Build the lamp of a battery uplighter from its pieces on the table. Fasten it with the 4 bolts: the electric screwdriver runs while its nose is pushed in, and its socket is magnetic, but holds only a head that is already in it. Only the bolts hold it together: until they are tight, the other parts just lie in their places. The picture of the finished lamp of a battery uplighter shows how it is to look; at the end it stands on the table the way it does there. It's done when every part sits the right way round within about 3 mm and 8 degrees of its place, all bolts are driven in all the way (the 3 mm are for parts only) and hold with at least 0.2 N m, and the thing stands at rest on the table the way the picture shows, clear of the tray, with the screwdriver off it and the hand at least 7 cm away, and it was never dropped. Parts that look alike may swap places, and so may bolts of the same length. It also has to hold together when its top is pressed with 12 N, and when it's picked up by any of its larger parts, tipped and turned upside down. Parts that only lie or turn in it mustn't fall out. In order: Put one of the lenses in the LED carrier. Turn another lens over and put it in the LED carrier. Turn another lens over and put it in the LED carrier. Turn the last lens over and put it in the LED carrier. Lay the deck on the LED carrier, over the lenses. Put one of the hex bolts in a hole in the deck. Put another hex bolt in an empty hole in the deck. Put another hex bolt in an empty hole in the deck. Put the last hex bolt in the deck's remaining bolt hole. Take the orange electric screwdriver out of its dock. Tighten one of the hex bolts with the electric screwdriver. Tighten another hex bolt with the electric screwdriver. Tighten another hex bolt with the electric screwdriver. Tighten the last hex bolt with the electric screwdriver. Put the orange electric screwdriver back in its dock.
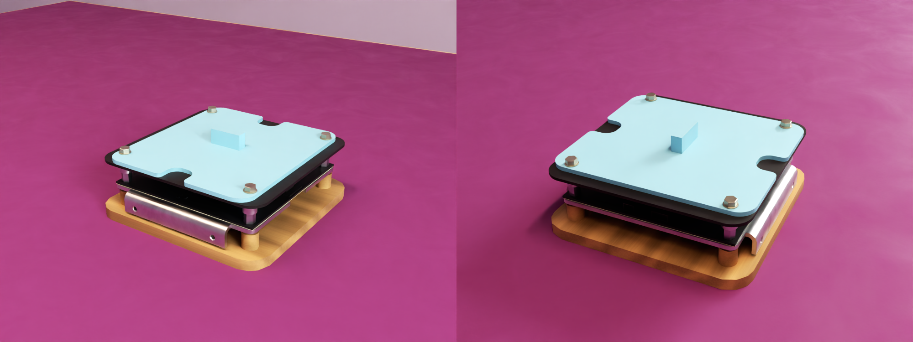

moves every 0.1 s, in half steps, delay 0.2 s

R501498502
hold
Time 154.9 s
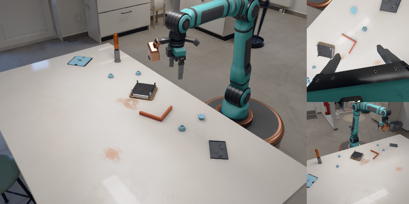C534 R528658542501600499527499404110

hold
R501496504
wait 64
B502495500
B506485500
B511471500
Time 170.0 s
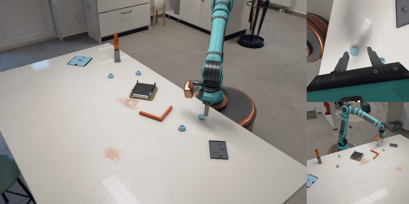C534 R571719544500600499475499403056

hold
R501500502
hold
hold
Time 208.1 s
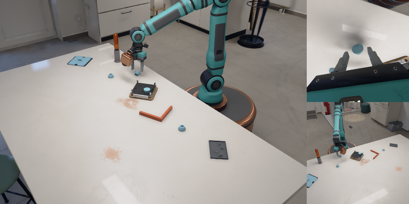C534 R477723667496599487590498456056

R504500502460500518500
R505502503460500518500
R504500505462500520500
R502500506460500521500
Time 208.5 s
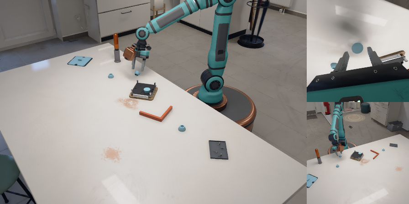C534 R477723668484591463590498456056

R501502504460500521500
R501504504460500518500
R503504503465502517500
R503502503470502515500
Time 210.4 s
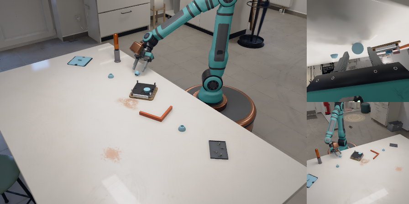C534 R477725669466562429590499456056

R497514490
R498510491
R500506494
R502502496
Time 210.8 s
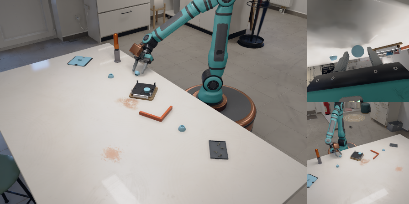C534 R477728667466562429590499456056

hold
R502498499500500500475
hold
hold
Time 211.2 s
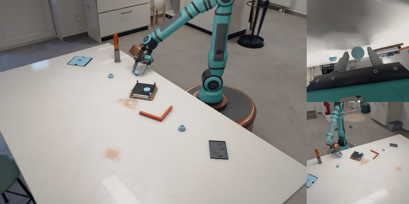C534 R476729667466562429590499456056

R501498502
hold
hold
hold
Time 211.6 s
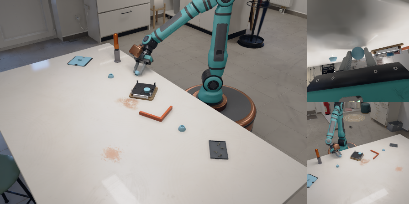C534 R476729667466562429590499456037

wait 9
R502496499
R502492499
R503484500
R503472500
R505460496502504499500
R505454490506508498500
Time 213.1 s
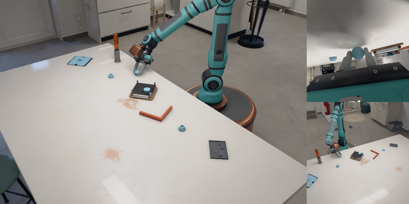C534 R477727667466562429590499456037

R511456482510514494500
R515462474516522491500
R520468467521528487500
R518472463522532486500
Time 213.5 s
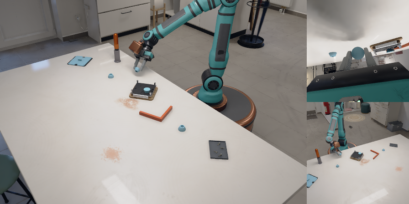C534 R478720665464566434587498451037

R519476460523534483500
R520482459521534482500
R520484459521534482500
R522484458520534480500
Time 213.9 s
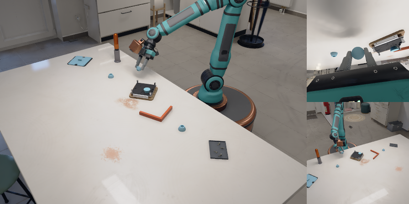C534 R481716658460578451576498435037

R520486459519536479500
R520488459517536477500
R520490459516534476500
R519490457515534474500
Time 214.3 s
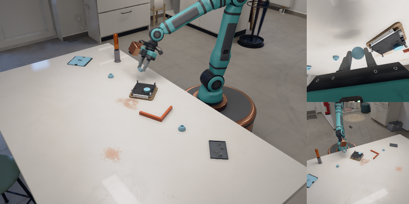C534 R484713650462588470560499420037

R520492456513534473500
R519492457513534473500
R520494459511534472500
R520494459509534471500
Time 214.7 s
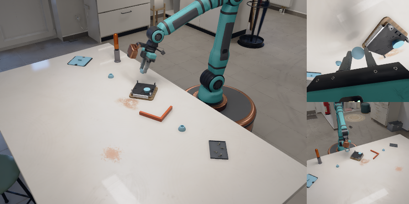C534 R488712641474596487539498408037

R520494459508534472500
R520496456507534471500
R520496459505534469500
R520498459502534469500
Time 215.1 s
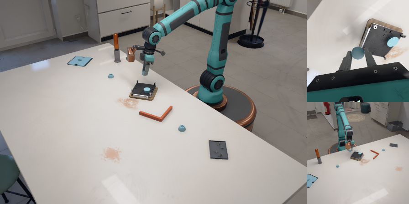C534 R491711635487599496520499402037

R520498459501534470500
R519500460499534472500
R520502462499534472500
R517506464497532471500
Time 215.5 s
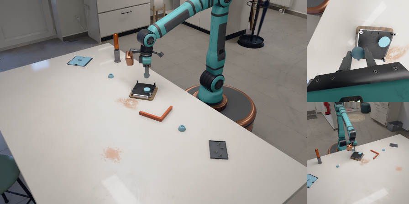C534 R494711627505600499499499400037

R515512469496526474500
R512514474496520480500
R508514482497514487500
R503512492498508494500
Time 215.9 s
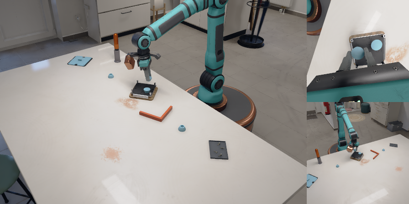C534 R497713620521598495480499402037

R502510499
hold
R501500502
hold
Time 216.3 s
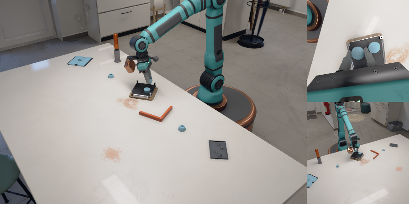C534 R498715618524597493475499403037

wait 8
R501500502
R501504502
R501508502
R501510502
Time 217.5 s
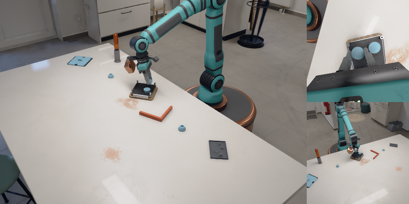C534 R498716618524597493475499403037

R503510503
R503510503
R503510503
R501510502
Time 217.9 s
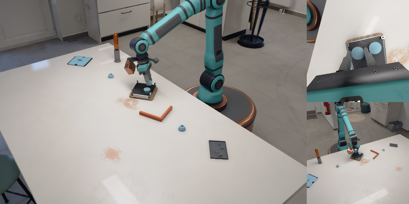C534 R498718618524597493475499403037

R501510502
R501510502
R501508502
R500506503
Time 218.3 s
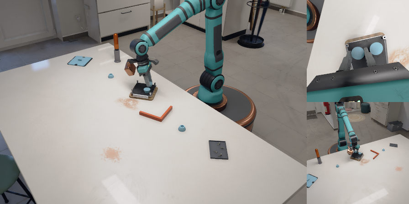C534 R498720618524597493475499403037

R500504503
R501502502
R501502502
R501502502
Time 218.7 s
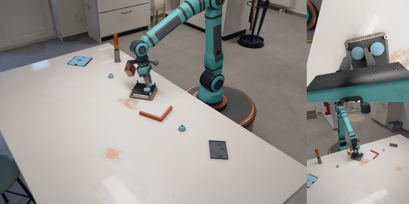C534 R498722619524597493475499403037

R501502502
R501498502
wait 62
R501498502500500500514
R501498502500500500507
hold
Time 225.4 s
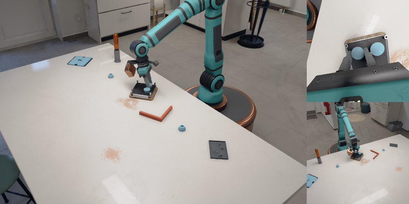C534 R498722619524597493475499403051

R503494500
R503490500
R501480502
R497468505500500503500
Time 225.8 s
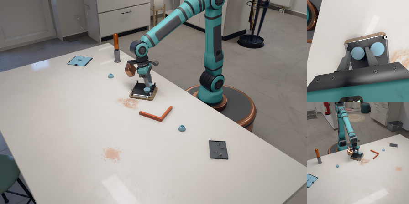C534 R498721618524597493475499403044

R485458513501502507500
R471452522503506513512
R451456534507510520500
R433464544508512528500
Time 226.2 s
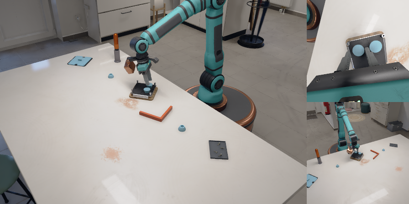C534 R495715620521598493474499403053

R421476552510514533500
R416486559511516538500
R412494560515516539500
R409498560515516539500
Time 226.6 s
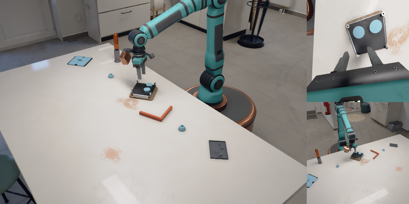C534 R482710629502600498466499406056

R408502558517516538500
R409502560517516538500
R410504561518516540500
R411508563520516538500
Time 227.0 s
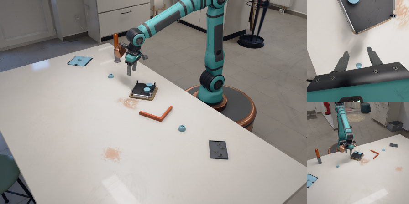C534 R466711639480598509457499410056

R410514564520516538500
R410518564521516537500
R415524560521516534500
R424530552520514530500
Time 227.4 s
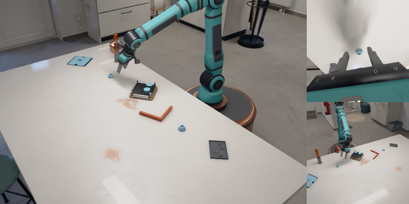C534 R450713650460589523448499414056

R440534541515510524500
R457534529513508518500
R476528518508504512500
R488522508
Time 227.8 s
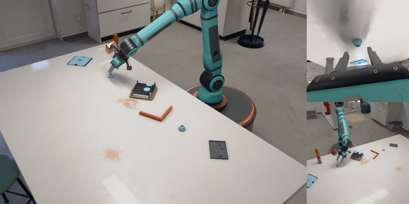C534 R438719658449579535442499418056

hold
R501502502
hold
hold
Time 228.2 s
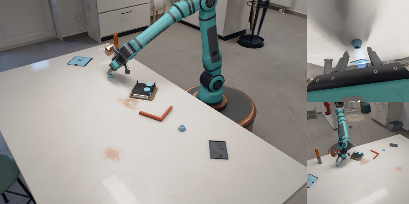C534 R436722659448577536442499419056

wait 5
R498500501503502503500
R495504504507502508500
R492510507511500516500
R488516510518500524500
R489520512518500527500
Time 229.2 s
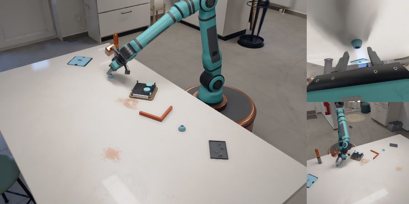C534 R436723659446575539441499419056

R489522509518500524500
R494520505513500518500
R497516503508500512500
R501512502
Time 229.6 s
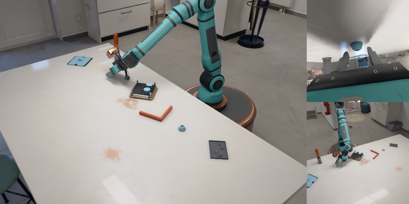C534 R434728661435560547441499419056

hold
hold
hold
hold
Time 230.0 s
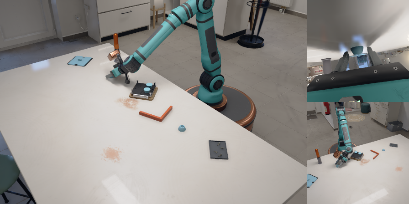C534 R434729661434558547441499419056

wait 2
R501500502
R501502502
R501504502
R500502500
R500502500
R501502502
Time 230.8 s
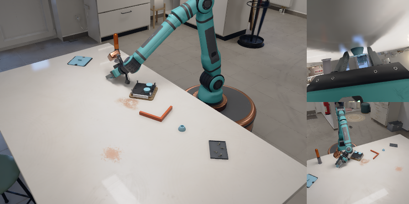C534 R434730661434558547441499419056

R501498502
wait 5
R501498502500500500475
hold
hold
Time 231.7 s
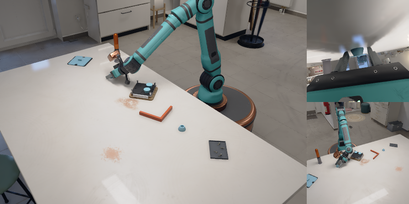C534 R433730661434558547441499419055

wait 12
R501496502
R501494502
R501488502499500498500
R501484502496500495500
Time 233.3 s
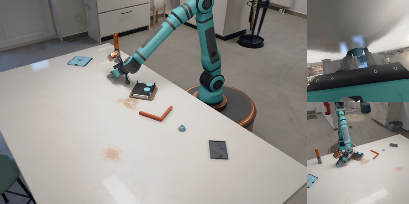C534 R433730661434558547441499419037

R501480502491500489500
R501482502487500482500
R500486503482500476500
R500490503480500470500
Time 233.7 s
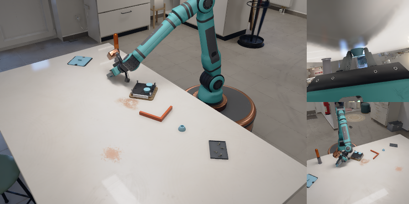C534 R434727661438565544441499419037

R498490504474500467500
R500492503473500465500
R500492503473500465500
R500494500474500464500
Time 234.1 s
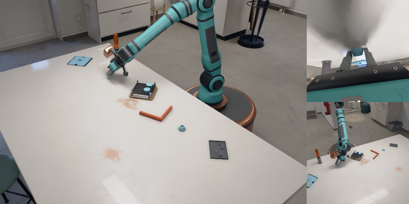C534 R433726662451580535441499419037

R498492501474500464500
R500494500474500464500
R500494503474500464500
R501494502474500464500
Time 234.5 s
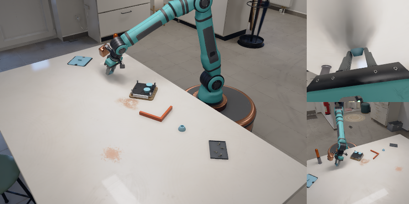C534 R433725662473595519441499420037

R501494502473500465500
R501496502473500465500
R503494500473500465500
R500496500474500464500
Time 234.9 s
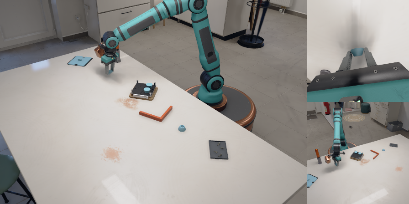C534 R433724662494600502440499420037

R502494499474500464500
R502494499474500464500
R502496499474500464500
R503502500474500464500
